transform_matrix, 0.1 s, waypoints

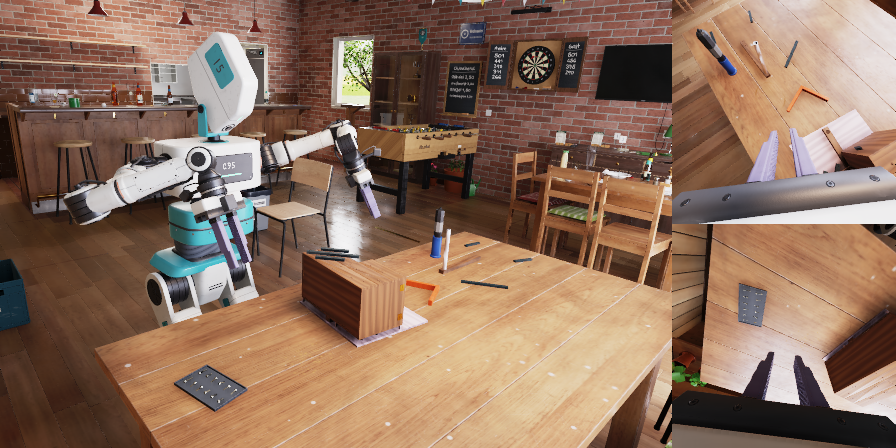R 546 -268 1030, 41 9 -91, -20 98 0, 36. L 508 336 1030, 24 35 -90, 82 -57 0, 22. Base. Camera 1404 -915 1457, -62 73 -30, 75 66 4
right matrix: -0.889 -0.195 0.414 0.546 -0.175 0.981 0.086 -0.268 -0.423 0.004 -0.906 1.030; gripper: 0.036
left matrix: 0.512 0.823 0.245 0.508 0.744 -0.567 0.352 0.336 0.428 0.002 -0.904 1.030; gripper: 0.022
base: 0.000 0.000 0.000

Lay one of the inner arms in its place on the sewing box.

right matrix: -0.886 -0.210 0.414 0.555 -0.189 0.978 0.092 -0.250 -0.424 0.003 -0.906 1.030
left matrix: 0.506 0.828 0.240 0.498 0.749 -0.560 0.354 0.352 0.428 0.001 -0.904 1.029
base: 0.000 0.000 0.120
